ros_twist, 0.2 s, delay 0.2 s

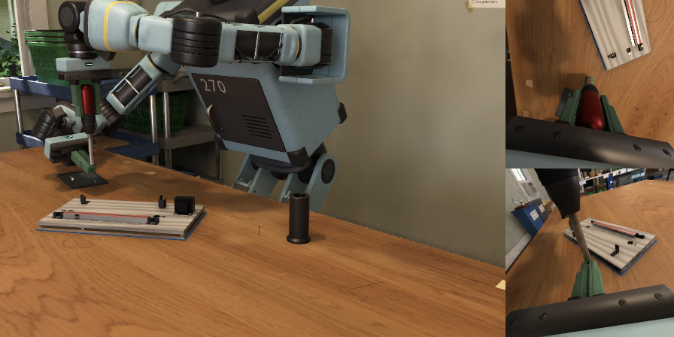R 487 -85 75, 1 94 -35, 100 -1 0, 2. L 487 -73 214, 0 0 -100, 100 -6 0, 33. Base. Camera 1118 1070 409, -69 -67 -26, -69 72 0

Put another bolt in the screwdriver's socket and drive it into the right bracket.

right_twist: {linear: {x: 0.000, y: 0.000, z: 0.000}, angular: {x: 0.00, y: 0.00, z: 0.00}}
right_gripper: {position: 0.011}
left_twist: {linear: {x: 0.000, y: 0.000, z: 0.000}, angular: {x: 0.00, y: 0.00, z: 0.00}}
left_gripper: {position: 0.023}
cmd_vel: {linear: {x: 0.000, y: 0.000}, angular: {z: 0.00}}
